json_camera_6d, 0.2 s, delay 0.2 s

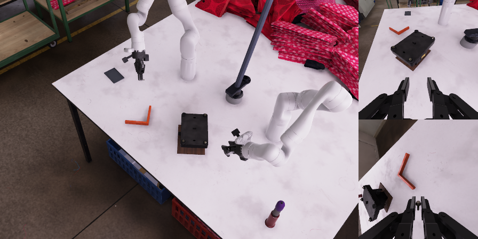R -221 -246 2010, 4 96 27, -41 -23 88, 11. L 234 124 1672, -46 -6 89, 81 -44 39, 37. Camera 1573, 3 -63 -78
{"right": {"position": [-0.221, -0.246, 2.010], "rotation": [-0.910, 0.151, -0.386, -0.413, -0.232, 0.881], "gripper": 0.011}, "left": {"position": [0.234, 0.124, 1.672], "rotation": [-0.365, -0.897, -0.248, 0.810, -0.438, 0.389], "gripper": 0.037}}

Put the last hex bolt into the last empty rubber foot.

{"right": {"position": [-0.190, -0.230, 1.983], "rotation": [-0.779, 0.336, -0.530, -0.569, -0.024, 0.822], "gripper": 0.006}, "left": {"position": [0.234, 0.124, 1.672], "rotation": [-0.365, -0.897, -0.248, 0.810, -0.437, 0.390], "gripper": 0.037}}
